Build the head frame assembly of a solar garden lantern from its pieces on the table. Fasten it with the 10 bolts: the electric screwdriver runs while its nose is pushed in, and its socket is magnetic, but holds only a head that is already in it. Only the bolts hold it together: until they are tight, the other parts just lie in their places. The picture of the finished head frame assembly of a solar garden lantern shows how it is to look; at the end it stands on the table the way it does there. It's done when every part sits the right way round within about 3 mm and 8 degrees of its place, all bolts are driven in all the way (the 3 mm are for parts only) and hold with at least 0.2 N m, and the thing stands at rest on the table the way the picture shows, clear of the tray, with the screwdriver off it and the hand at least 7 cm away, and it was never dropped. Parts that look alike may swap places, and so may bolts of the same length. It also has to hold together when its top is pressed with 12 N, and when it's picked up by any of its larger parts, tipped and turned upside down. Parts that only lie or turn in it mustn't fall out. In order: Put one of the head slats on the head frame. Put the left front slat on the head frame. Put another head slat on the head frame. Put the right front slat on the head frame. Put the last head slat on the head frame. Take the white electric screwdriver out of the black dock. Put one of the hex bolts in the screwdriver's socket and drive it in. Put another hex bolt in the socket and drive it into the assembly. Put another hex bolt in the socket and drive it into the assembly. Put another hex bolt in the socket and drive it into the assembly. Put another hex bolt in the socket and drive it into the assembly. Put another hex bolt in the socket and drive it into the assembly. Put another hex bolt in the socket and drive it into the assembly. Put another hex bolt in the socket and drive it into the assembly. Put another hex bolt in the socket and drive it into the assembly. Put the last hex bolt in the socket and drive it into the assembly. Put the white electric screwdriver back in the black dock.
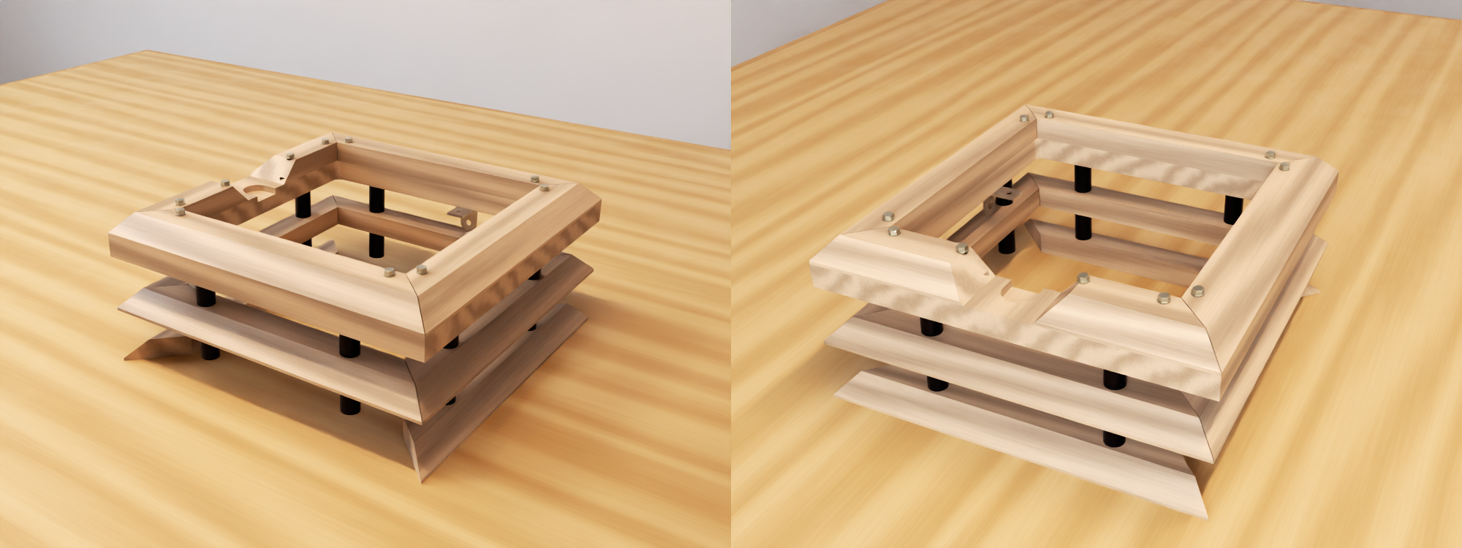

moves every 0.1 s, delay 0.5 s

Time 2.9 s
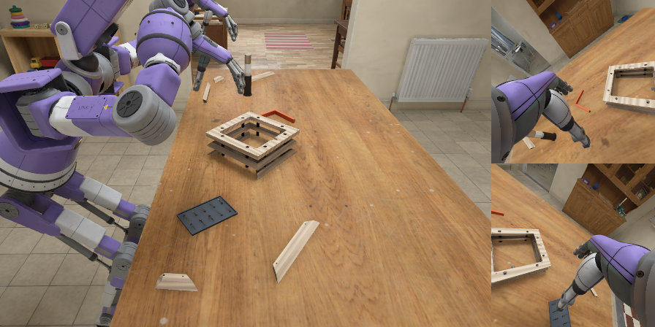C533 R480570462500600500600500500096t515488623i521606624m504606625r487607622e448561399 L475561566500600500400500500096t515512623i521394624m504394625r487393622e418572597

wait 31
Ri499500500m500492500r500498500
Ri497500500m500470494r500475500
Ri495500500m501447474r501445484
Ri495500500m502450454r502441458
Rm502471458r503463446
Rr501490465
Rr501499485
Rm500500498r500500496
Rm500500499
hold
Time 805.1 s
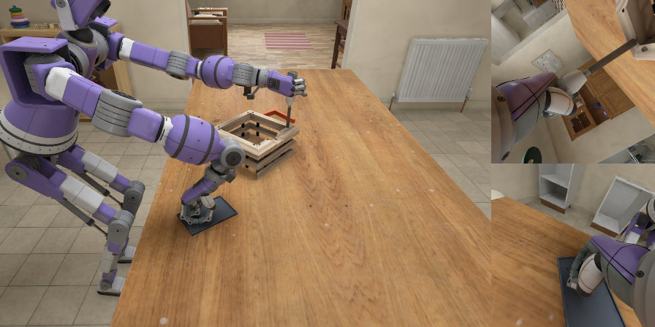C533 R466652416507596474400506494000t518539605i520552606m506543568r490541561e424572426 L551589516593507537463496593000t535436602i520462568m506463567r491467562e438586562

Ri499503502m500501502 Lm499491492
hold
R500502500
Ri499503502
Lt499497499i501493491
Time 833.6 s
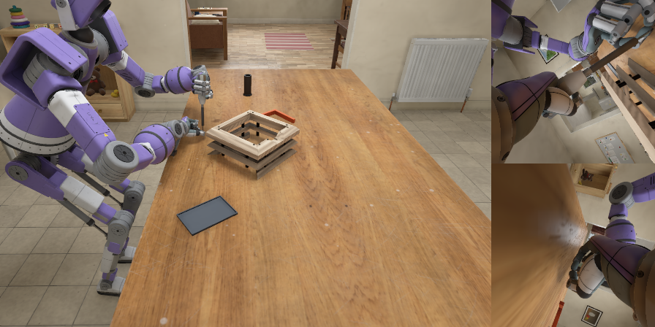C533 R457648547579539547447504585000t518535607i520555608m507545563r490543556e411613435 L470604544573496432568511572000t535436602i520462568m506463567r491466562e386624617

R498472475495508509500m500501502 L523474486503488501500
R502469469494511513500 L528472482503485500500t499498499
R506469466494512515500m500500501r500500501 L531473481502484501500t499497498
R508468465494513516500 L531474481502484501500m499491491
R508467465494514517500 L530477482503484501500i501493490
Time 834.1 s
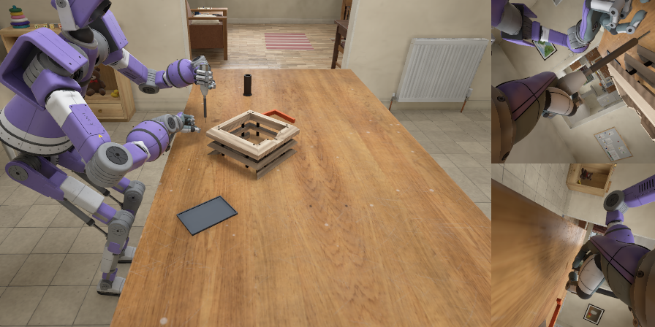C533 R453640541579544543451504587003t518534607i518560608m506543573r490540564e408610429 L475593542578497437562510577000t535436603i520462568m506463567r491466562e392620619

R508466464495514517500 L529481482503484501500r498491490
R508468464496513517500 L528486482502485501500t499497498
R509468463497514518500 L531491480502484501500
R509469462497514518500 L535496478503482502500
R510470462498513518500 L538498477503480502500i502493491
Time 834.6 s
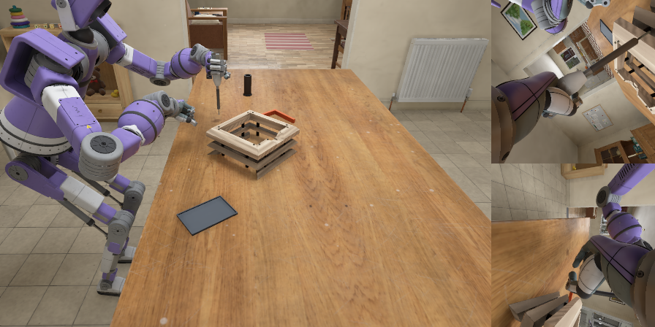C533 R455624522571568520470503595003t518534607i518560608m506543574r490540566e410595419 L492579533592500461538506592000t535436602i520462568m505463567r491466562e407609618

R510468462500513518500 L540499477503479502500t499496498
R510467461501514518500 L542500476502479503500r500490490e521498436
R510468462501514517500 L542500476502479503500t499498499e521485444
R511470462501513517500 L540502476502480503500t500499499m501491490e518480447
R510471461502513517500 L536504476503481502500e514479448
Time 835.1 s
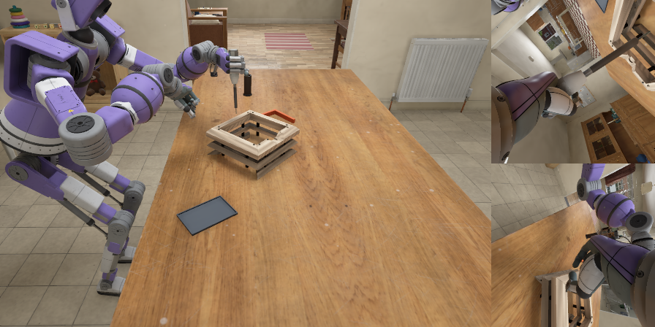C533 R458607500545589500496501600003t518534607i518560608m506543574r490540566e408580412 L511575522600502494506502600000t535435602i520462568m505463567r490466562e421611596

R508473463503513516500 L528507479502485502500e511479459
R507476468503511514500 L520508485501489502500e508480474
R506481477503508510500 L512507492501493502500m500491491
R504488486502506507500 L506506497e503493496
R502494492 L502505499500499501500
